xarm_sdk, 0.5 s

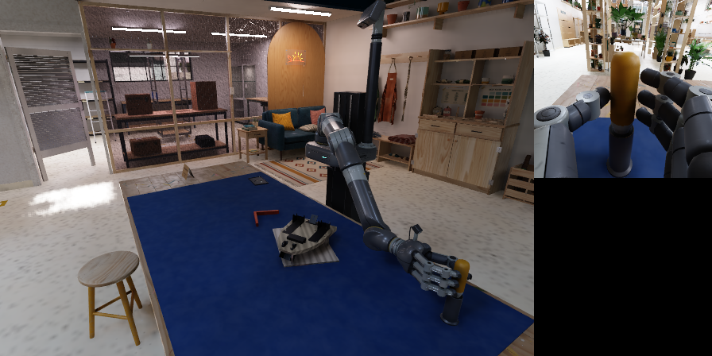R 339 862 144, 1 100 2, 100 -1 0, 37, tips 0 -29 175, 30 30 177, 0 30 177, -30 31 177. Base. Camera 1134 1188 690, -47 -82 -33, -86 50 -2
arm.set_servo_cartesian([338.6, 861.8, 144.4, -3.4, -88.8, -87.2])
arm.set_gripper_position(204)
arm.move_thumb(0.0, -29.3, 174.6)
arm.move_index(30.3, 30.4, 177.5)
arm.move_middle(0.0, 30.5, 177.3)
arm.move_ring(-30.3, 30.9, 177.2)
base.move(0.0, 0.0, 0.0)

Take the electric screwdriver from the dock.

arm.set_servo_cartesian([338.6, 862.0, 145.1, -3.8, -88.8, -86.7])
arm.set_gripper_position(241)
arm.move_thumb(0.0, -34.5, 175.8)
arm.move_index(30.3, 32.4, 178.5)
arm.move_middle(0.0, 32.2, 178.8)
arm.move_ring(-30.3, 31.8, 177.7)
